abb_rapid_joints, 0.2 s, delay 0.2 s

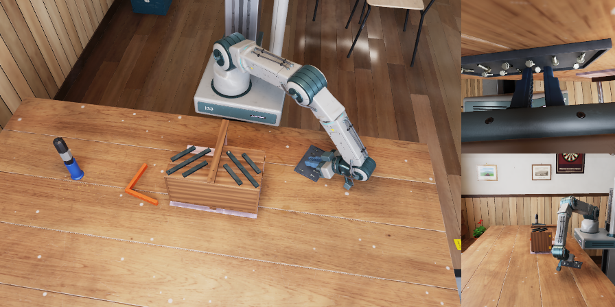R joints -49 69 16 75 -14 94 8, 290 360 778, -39 -72 -57, 88 -47 0, 13. Torso joints 502. Base. Camera 1179 246 1937, -59 -13 -80, -22 98 0
MoveAbsJ [-49.0,69.1,16.4,74.8,-14.2,93.9,7.8], vmax, fine, tool0;
g_MoveTo 13.0;
Set_torso [501.8];
Set_base [0.0,0.0,0.0];

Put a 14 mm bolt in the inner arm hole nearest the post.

MoveAbsJ [-49.1,69.1,16.4,74.8,-14.1,93.9,7.8], vmax, fine, tool0;
g_MoveTo 0.0;
